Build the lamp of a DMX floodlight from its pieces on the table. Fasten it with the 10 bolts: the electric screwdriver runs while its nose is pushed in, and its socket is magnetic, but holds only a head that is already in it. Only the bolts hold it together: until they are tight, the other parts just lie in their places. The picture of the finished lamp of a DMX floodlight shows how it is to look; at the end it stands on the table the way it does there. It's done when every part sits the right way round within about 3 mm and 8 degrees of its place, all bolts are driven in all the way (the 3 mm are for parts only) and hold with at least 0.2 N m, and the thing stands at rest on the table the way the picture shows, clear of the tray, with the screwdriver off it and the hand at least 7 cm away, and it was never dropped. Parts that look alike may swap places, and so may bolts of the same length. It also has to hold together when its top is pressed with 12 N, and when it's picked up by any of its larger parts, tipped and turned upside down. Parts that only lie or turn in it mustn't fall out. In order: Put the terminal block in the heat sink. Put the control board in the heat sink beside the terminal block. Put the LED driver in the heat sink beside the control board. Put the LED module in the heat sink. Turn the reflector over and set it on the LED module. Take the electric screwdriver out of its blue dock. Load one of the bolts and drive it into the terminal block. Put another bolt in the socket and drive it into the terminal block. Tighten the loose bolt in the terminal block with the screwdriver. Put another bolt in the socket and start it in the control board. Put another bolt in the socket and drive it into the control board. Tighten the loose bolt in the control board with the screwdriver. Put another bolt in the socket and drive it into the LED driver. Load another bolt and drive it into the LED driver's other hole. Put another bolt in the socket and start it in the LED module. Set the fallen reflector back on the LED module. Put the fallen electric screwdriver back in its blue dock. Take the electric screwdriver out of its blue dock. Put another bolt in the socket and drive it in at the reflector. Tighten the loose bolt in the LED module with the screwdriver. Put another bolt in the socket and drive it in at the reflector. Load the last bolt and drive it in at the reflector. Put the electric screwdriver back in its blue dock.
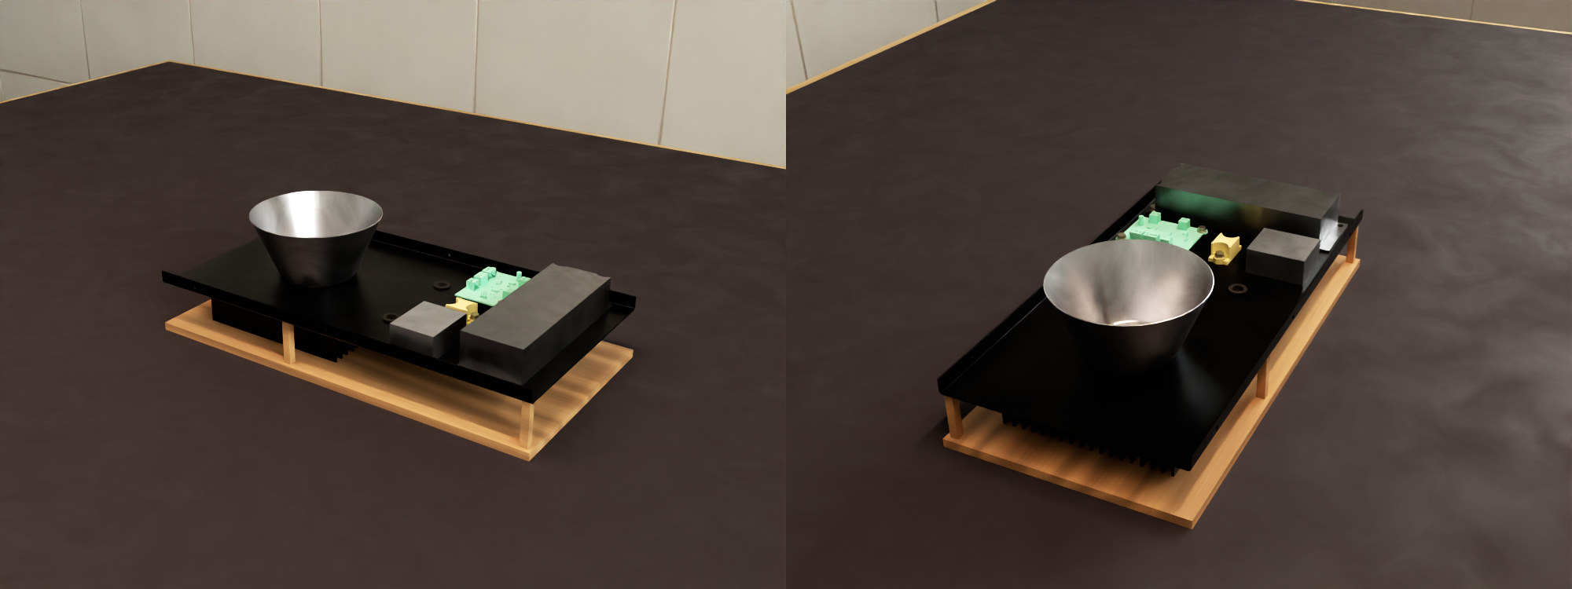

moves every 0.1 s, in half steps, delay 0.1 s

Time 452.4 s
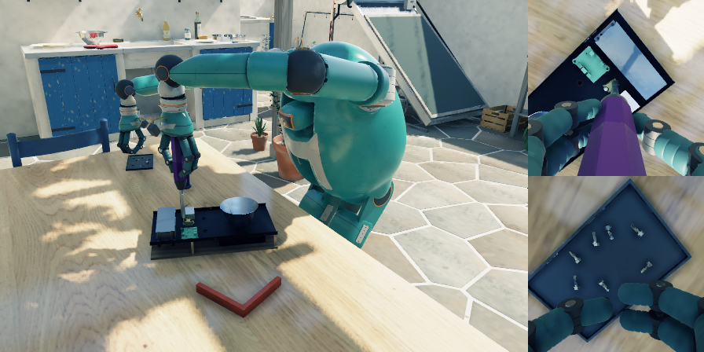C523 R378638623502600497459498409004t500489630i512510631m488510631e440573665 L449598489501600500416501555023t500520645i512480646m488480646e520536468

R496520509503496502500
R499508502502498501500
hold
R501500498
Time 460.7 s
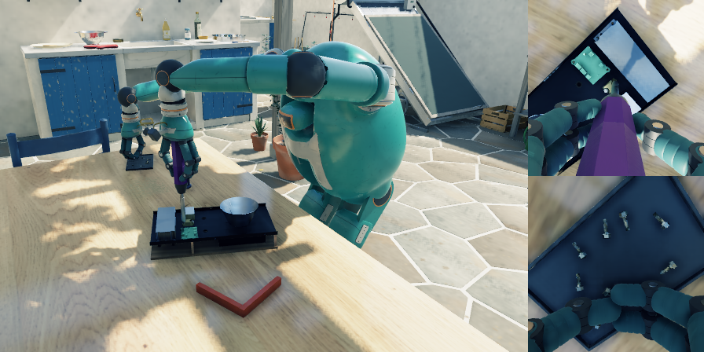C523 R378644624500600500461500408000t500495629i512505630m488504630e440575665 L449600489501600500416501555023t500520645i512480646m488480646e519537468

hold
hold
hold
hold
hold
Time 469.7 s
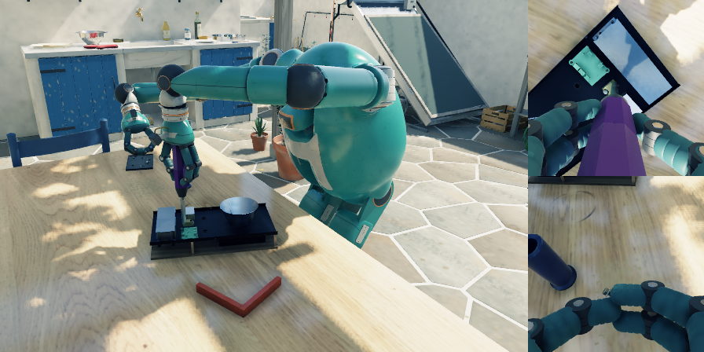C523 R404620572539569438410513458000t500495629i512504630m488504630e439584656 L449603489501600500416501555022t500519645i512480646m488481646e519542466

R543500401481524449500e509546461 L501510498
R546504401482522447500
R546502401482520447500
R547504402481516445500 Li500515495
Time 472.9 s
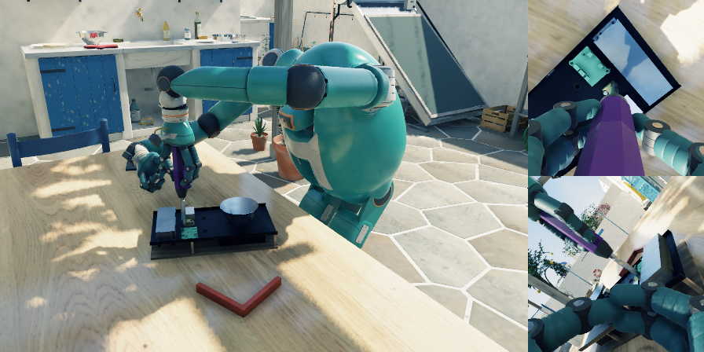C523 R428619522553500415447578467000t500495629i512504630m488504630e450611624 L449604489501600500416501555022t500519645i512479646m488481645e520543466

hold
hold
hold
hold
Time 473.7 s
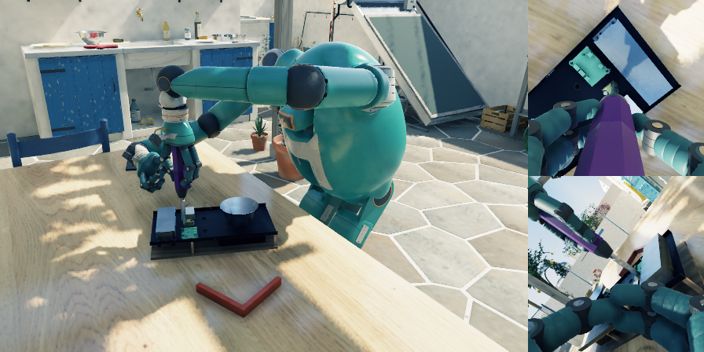C523 R428619522553500415447578467000t500495629i512504630m488504630e450611624 L449604489501600500416501555022t500519645i512479646m488481645e520543466

hold
hold
hold
hold
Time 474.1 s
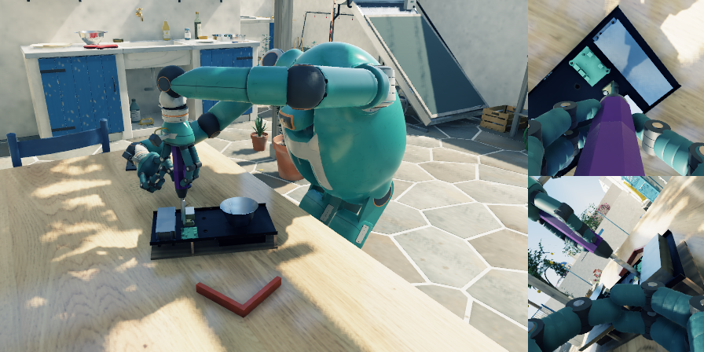C523 R428619522553500415447578467000t500495629i512504630m488504630e450611624 L449604489501600499416501555022t500519645i512479646m488481645e520543466

hold
hold
hold
hold
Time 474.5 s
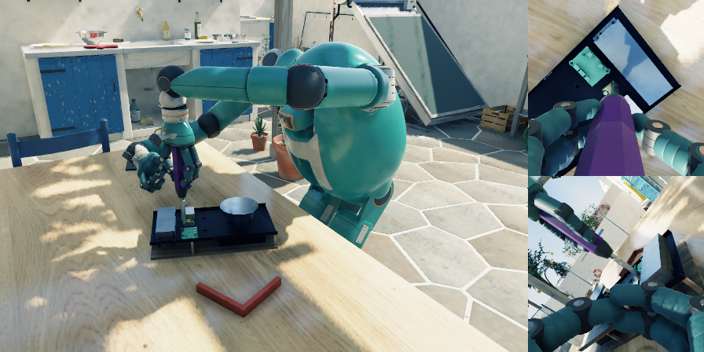C523 R428619522553500415447578467000t500495629i512504630m488504630e450611624 L449604489501600499416501555022t500519645i512479646m488481645e520543466

hold
hold
hold
hold
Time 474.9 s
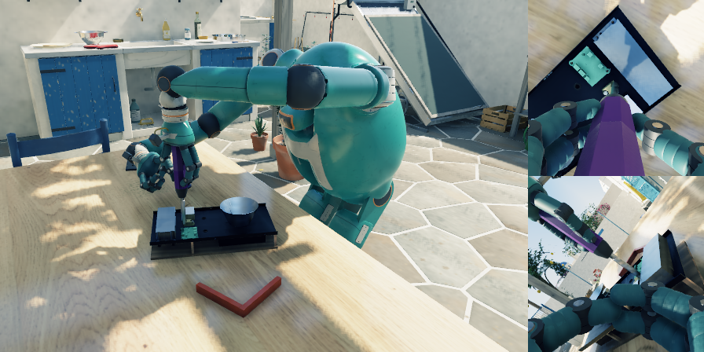C523 R428619522553500415447578467000t500495629i512504630m488504630e450611624 L449604489501600499416501555022t500519645i512479646m488481645e520543466

hold
L500502500
L500490500
L506480502
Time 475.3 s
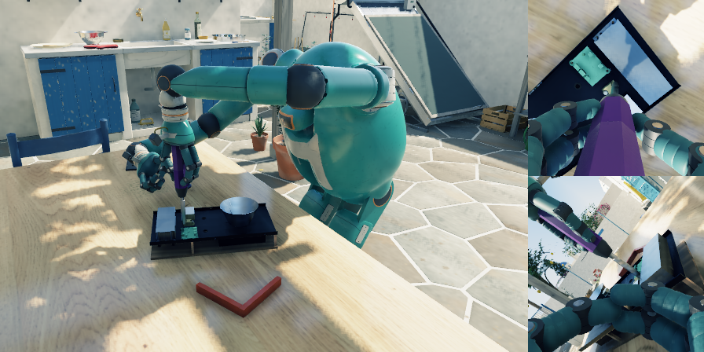C523 R428619522553500415447578467000t500495629i512504630m488504630e450611624 L449603489501600500416501555022t500519645i512479646m488481646e519542466

L515474503
L523476505498500503500
L529496507
L521506504
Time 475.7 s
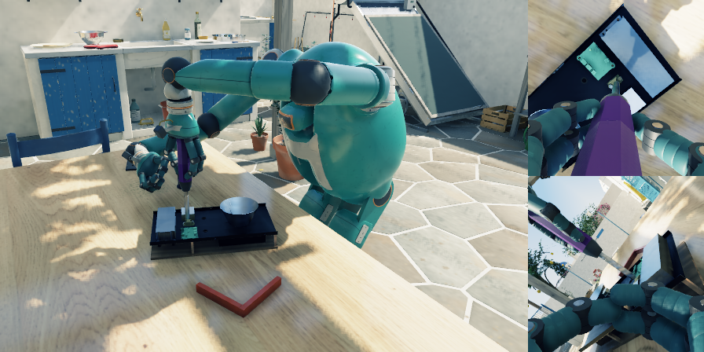C523 R428619521553500415447578467000t500495629i512504630m488504630e449610624 L453599490500600499417501555023t500519645i512479646m488480646e522540465

L509502501
hold
Li500514495
Lt500484493
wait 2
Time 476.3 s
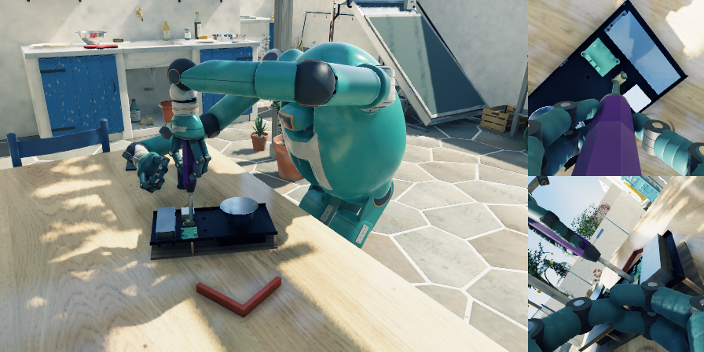C523 R428619521553500415447578467000t500495629i512504630m488504630e450611624 L455600490500600499416501555023t500519645i512479646m488480646e524540463

hold
Lt500483493i500515495
hold
hold
hold
hold
Lt500484493
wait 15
L500502500
L503506499
L504510501
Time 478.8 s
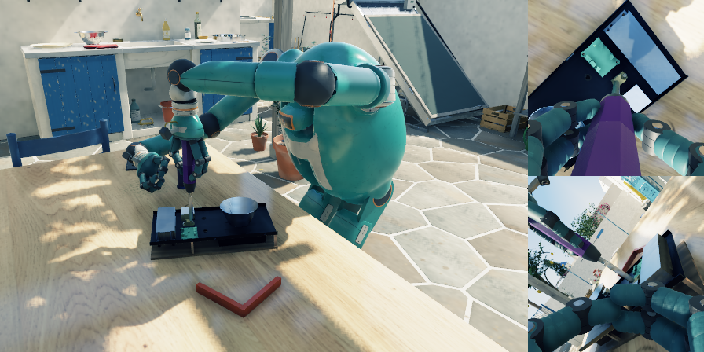C523 R428619521553500415447578467000t500495629i512504630m488504630e450611624 L454600490500600499416501555023t500519645i512479646m488480646e524540463

L503512499
L500512500500500500500
Lt500483493
L500508500m500512496
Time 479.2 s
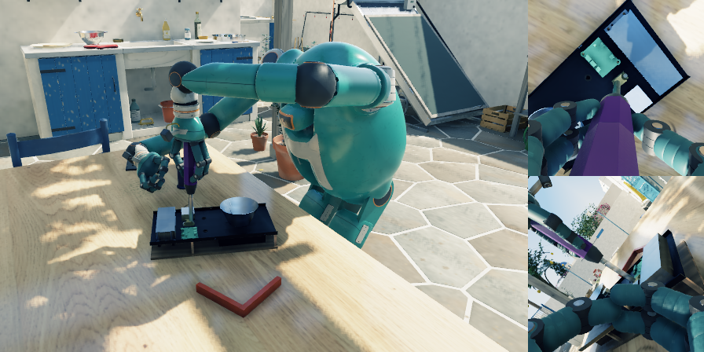C523 R428619522553500415447578467000t500495629i512504630m488504630e450611624 L455601490500600499416500555022t500519644i512479646m488480646e524541463

L500510500i500516495
hold
hold
L503510499
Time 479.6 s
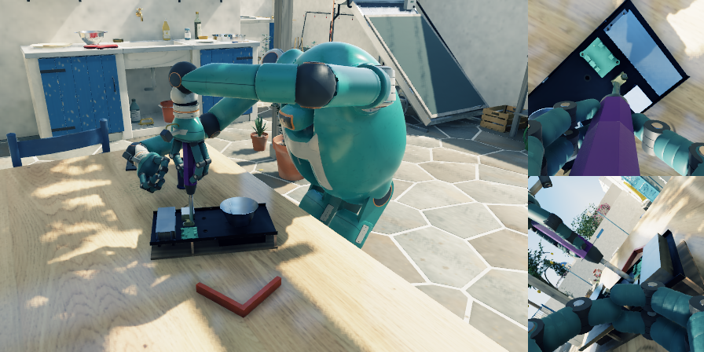C523 R428619522553500415447578467000t500495629i512504630m488504630e450611624 L455602490500600499416500555022t500519644i512479646m488480646e524541463

hold
hold
L500510500
hold
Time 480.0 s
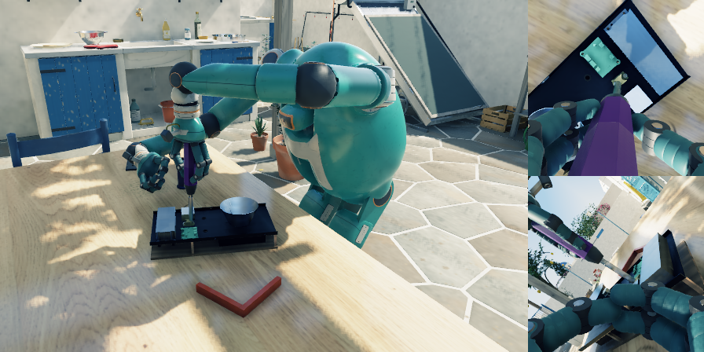C523 R428619522553500415447578467000t500495629i512504630m488504630e450611624 L455602490499600499416500555022t500519644i512479646m488480646e524541463

hold
L501510498
L501512498
hold
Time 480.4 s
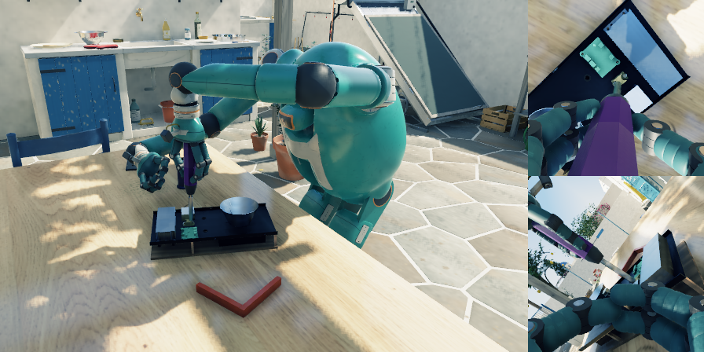C523 R428619522553500415447578467000t500495629i512504630m488504630e450611624 L455602490499600499416500555022t500519644i512479646m488480646e524541463

hold
L501510498
hold
hold
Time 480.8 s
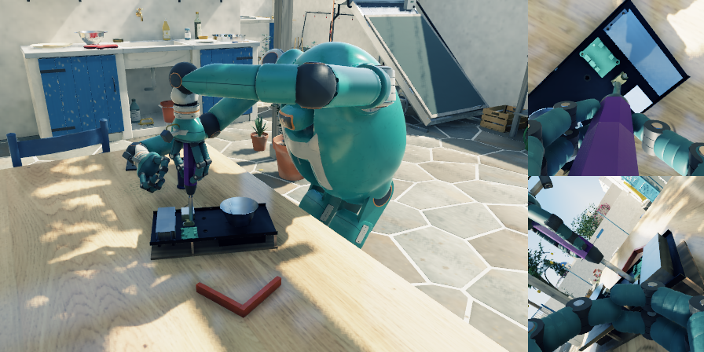C523 R428619522553500415447578467000t500495629i512504630m488504630e450611624 L455602490499600499416500555022t500519644i512479646m488480646e524541463

hold
hold
hold
L500508500
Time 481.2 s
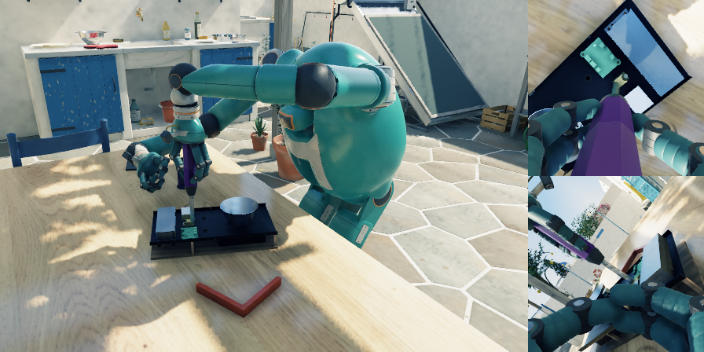C523 R428619522553500415447578467000t500495629i512504630m488504630e450611624 L455602490500600498416501555022t500519644i512479646m488480646e524541463

hold
hold
Le497556493
L500508500
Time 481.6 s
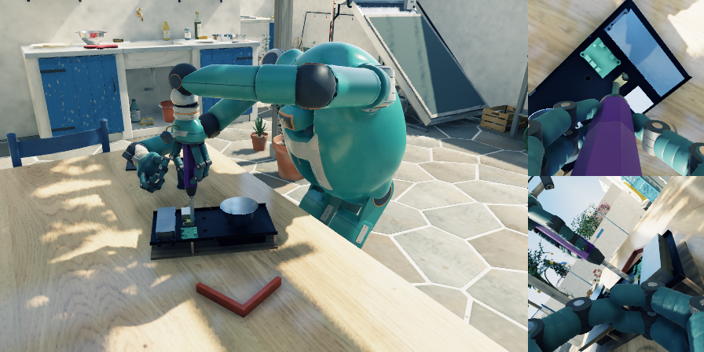C523 R428619522553500415447578467000t500495629i512504630m488504630e450611624 L455603490500600498416501555022t500519644i512479646m488480646e524541463

L501512498
hold
L500510500
L500510500
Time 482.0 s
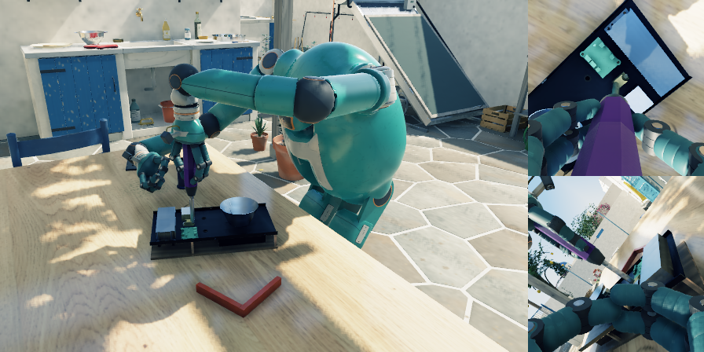C523 R428619522553500415447578467000t500495629i512504630m488504630e449611624 L455603490500600498416501555022t500519644i512479646m488480646e524548462

L500512500
hold
hold
hold
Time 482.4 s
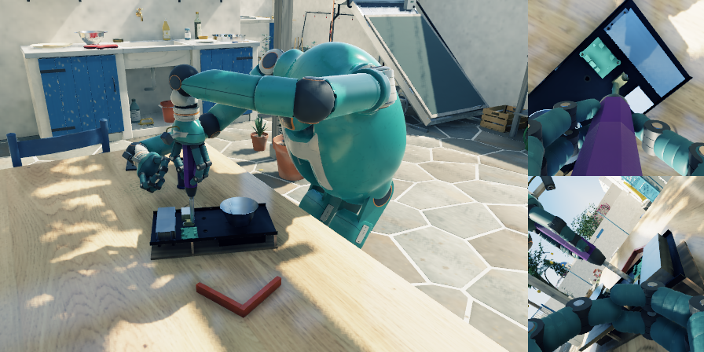C523 R428619522553500415447578467000t500495629i512504630m488504630e450611624 L455603490500600498416501555022t500519644i512479646m488480646e524548462

L500510500
hold
L500510500
hold
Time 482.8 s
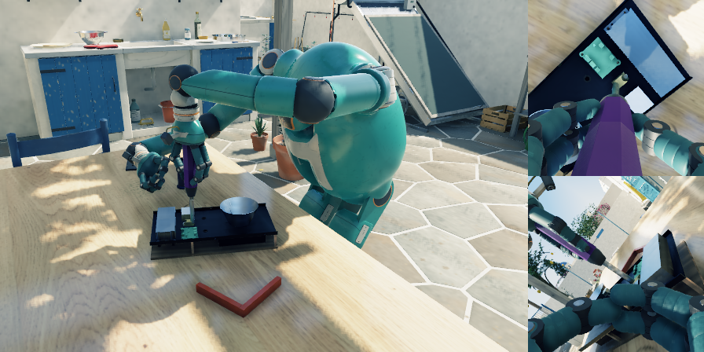C523 R428619522553500415447578467000t500495629i512504630m488504630e450611624 L455603490500600498416501555022t500519644i512479646m488480646e524548462

hold
hold
Re495494504 Le501520498
L500510500
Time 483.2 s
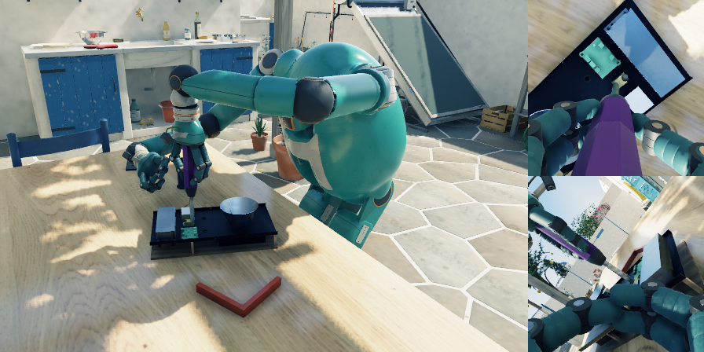C523 R428619522553500415447578467000t500495629i512504630m488504630e450611624 L455603490500600498416501555022t500519644i512479646m488480646e524548462

L500512500i500516494
hold
hold
hold
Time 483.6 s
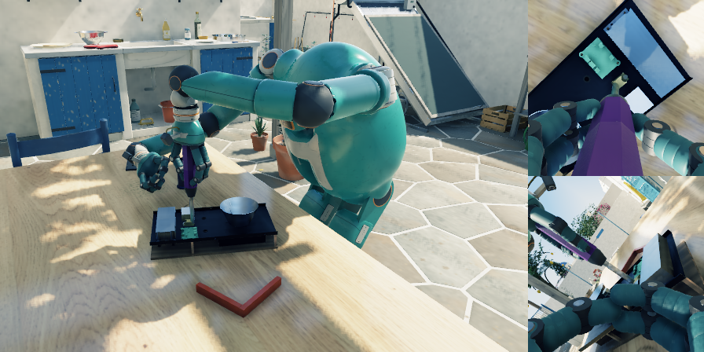C523 R428619522553500415447578467000t500495629i512504630m488504630e449610625 L455604490500600498416501555022t500519644i512479646m488480646e524551462

L502512501m500513496
hold
Li500516494
L501510498
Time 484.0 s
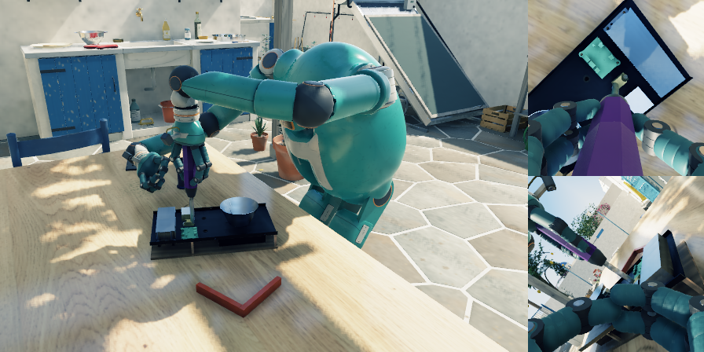C523 R428619522553500415447578467000t500495629i512504630m488504630e449610625 L455604490500600498416501555022t500519644i512479646m488481646e524551462

hold
hold
hold
hold
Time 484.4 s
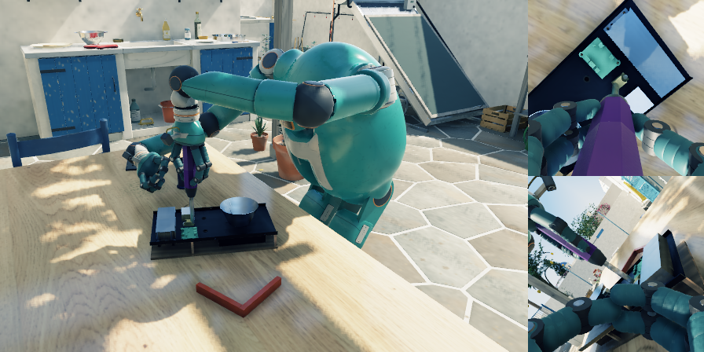C523 R428619522553500415447578467000t500495629i512504630m488504630e449610625 L455604490500600498416501555022t500519644i512479646m488481646e524551462

L500512500
hold
hold
hold
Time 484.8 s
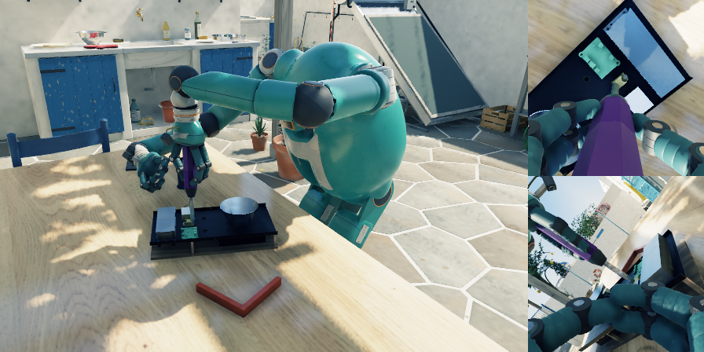C523 R428619522553500415447578467000t500495629i512504630m488504630e449610625 L455604490500600498416501555022t500519644i512479646m488480646e524551462

hold
hold
hold
hold
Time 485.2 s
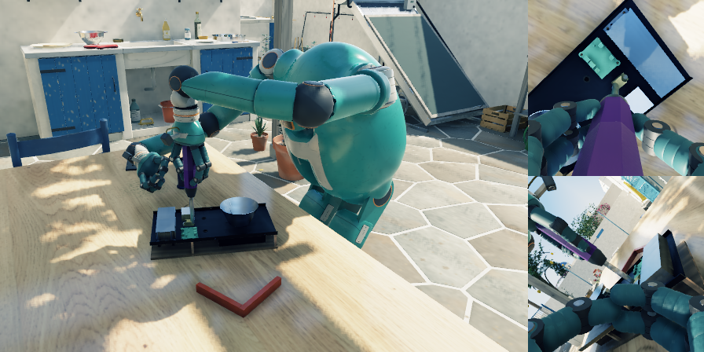C523 R428619522553500415447578467000t500495629i512504630m488504630e449610625 L455604490500600498416501555022t500519644i512479646m488480646e524551462

hold
hold
hold
hold
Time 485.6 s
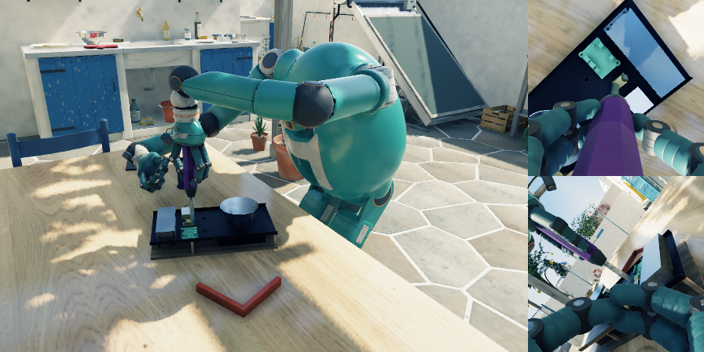C523 R428619522553500415447578467000t500495629i512504630m488504630e449610625 L455604490500600498416501555022t500519644i512479646m488480646e523551462

hold
hold
hold
hold
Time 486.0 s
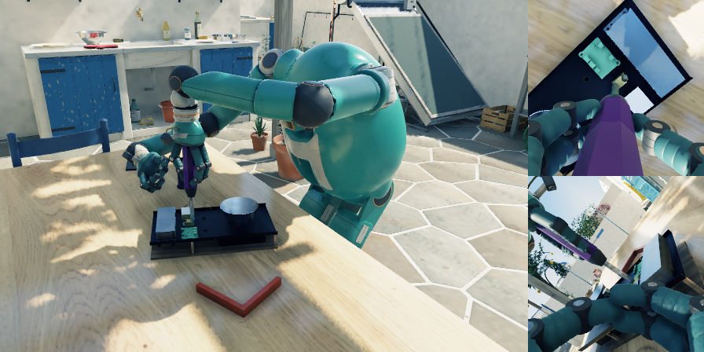C523 R428619522553500415447578467000t500495629i512504630m488504630e449610625 L455604490500600498416501555022t500519644i512479646m488480646e523551462

hold
hold
hold
hold
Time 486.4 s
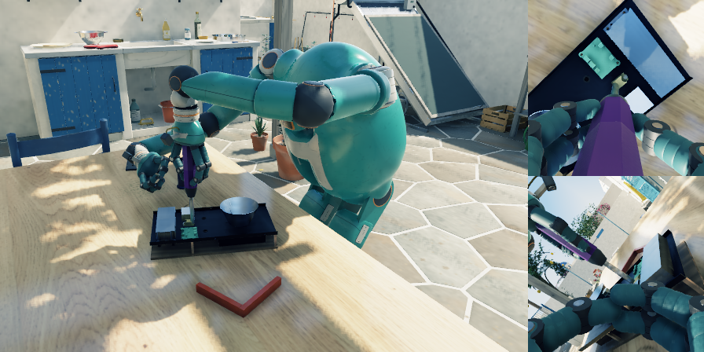C523 R428619522553500415447578467000t500495629i512504630m488504630e449610625 L455604490500600498416501555022t500519644i512479646m488480646e523551462

hold
hold
hold
hold
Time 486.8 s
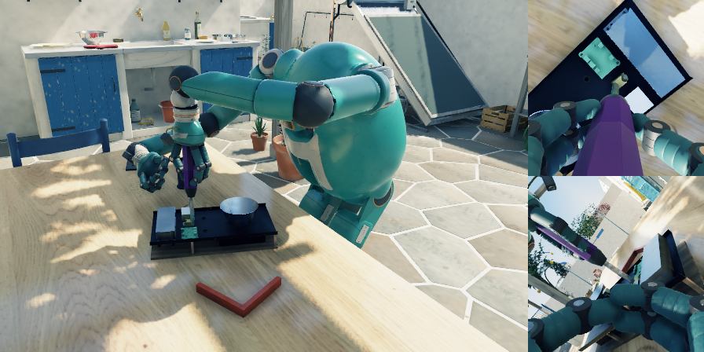C523 R428619522553500415447578467000t500495629i512504630m488504630e449610625 L455604490500600498416501555022t500519644i512479646m488480646e523551462

hold
hold
hold
hold
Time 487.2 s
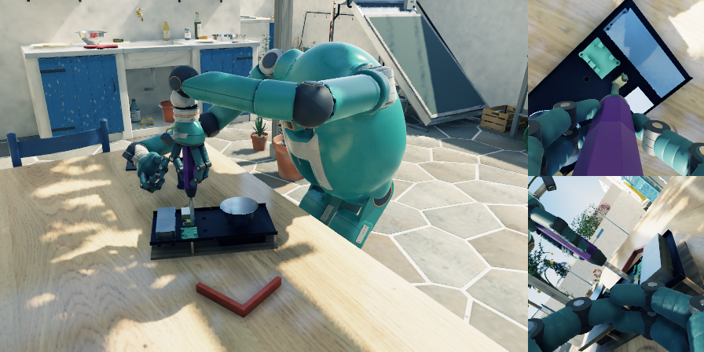C523 R428619522553500415447578467000t500495629i512504630m488504630e449610625 L455604490500600498416501555022t500519644i512479646m488480646e523551462

hold
hold
hold
hold
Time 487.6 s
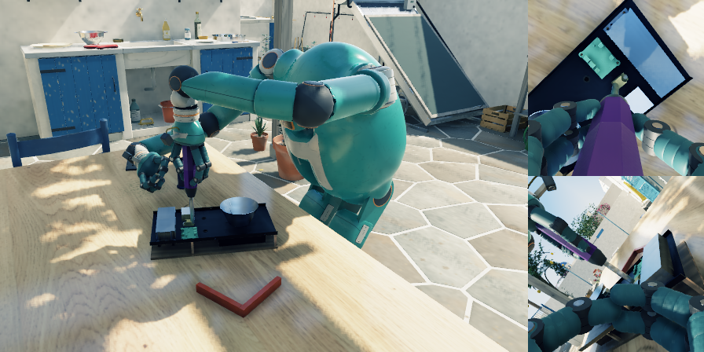C523 R428619522553500415447578467000t500495629i512504630m488504630e449610625 L455604490500600498416501555022t500519644i512479646m488480646e523551462

hold
hold
hold
hold
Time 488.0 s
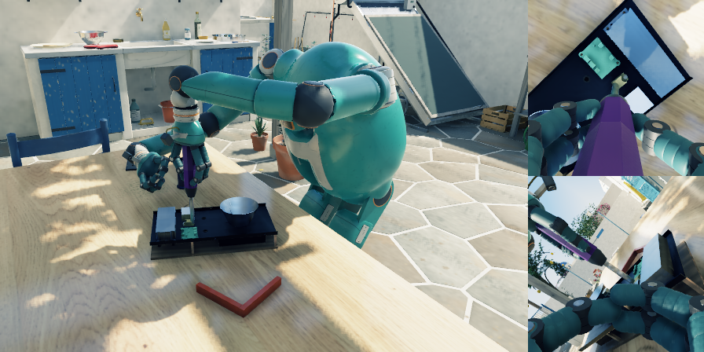C523 R428619522553500415447578467000t500495629i512504630m488504630e449610625 L455604490500600498416501555022t500519644i512479646m488480646e523551462

hold
hold
L503510499
L503502499
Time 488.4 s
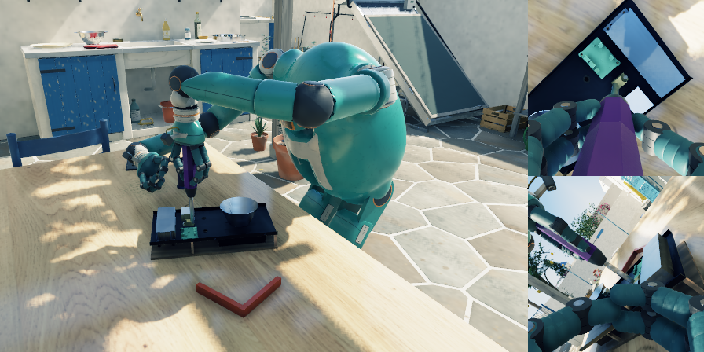C523 R428619522553500415447578467000t500495629i512504630m488504630e449610625 L455604490500600498416501555022t500519644i512479646m488481646e523551462

L500490500
L500480500
L502466501503500502500t500482493
L502438501507500504500
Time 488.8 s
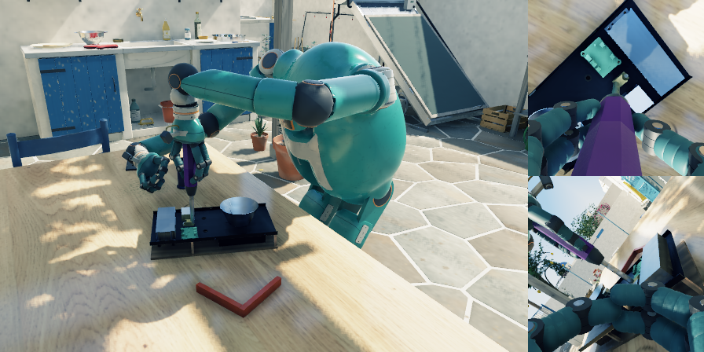C523 R428619521553500415447578467000t500495629i512504630m488504630e449610625 L455602490500600499416501555022t500519644i512479646m488480646e524550462

L499426502509500504500t500483493i500516495
L489426510514500504500
L476432522516500505500i500515495
L460454539513500506500t500484494m500512496
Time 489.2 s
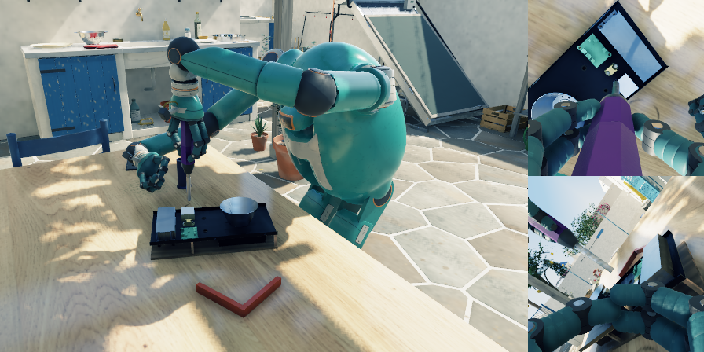C523 R428619521553500415447578467000t500495629i512504630m488504630e449610625 L454588491497600506416494555022t500519645i512479646m488481646e525544462

L447470549513500506500
L442482555513500506500
L442482553513500506500t500485494i500514495
L446482550511500505500m500511496
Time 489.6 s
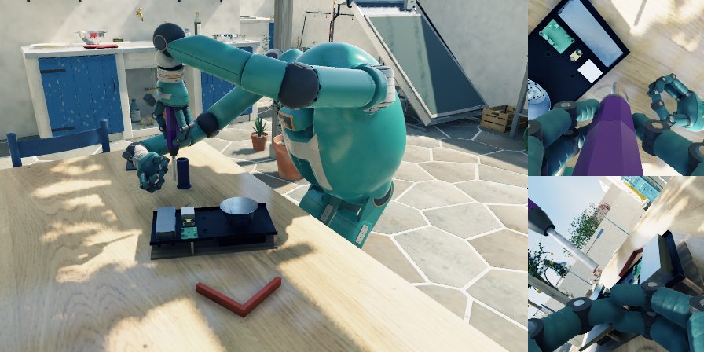C523 R428619521553500415447578467000t500495629i512504630m488504630e449610625 L442580502492598517417484554023t500519645i512479646m488481646e517542469

L452484548510500507500
L464488536508500505500
L479494522
L489496510502500501500
